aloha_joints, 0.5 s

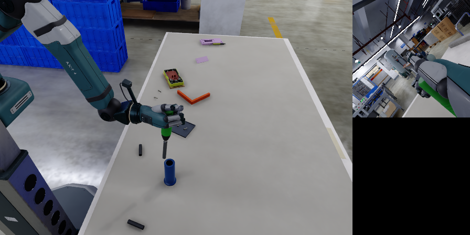R joints 95 48 109 -67 90, 38 -681 1093, 53 -85 0, -85 -53 0, 0, tips 66 95 79, 22 47 79, 5 46 78. Torso joints 710. Base. Camera -520 -728 1551, 74 10 -66, 13 -99 0
[1.654, 0.838, 1.910, -1.178, 1.570, 0.00, 0.066, 0.095, 0.079, 0.022, 0.047, 0.079, 0.005, 0.046, 0.078, 0.710, 0.000, 0.000, 0.000]

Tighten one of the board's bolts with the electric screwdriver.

[1.566, 0.824, 1.956, -1.208, 1.572, 0.00, 0.064, 0.096, 0.079, 0.022, 0.046, 0.073, 0.005, 0.047, 0.072, 0.710, 0.000, 0.000, 0.000]
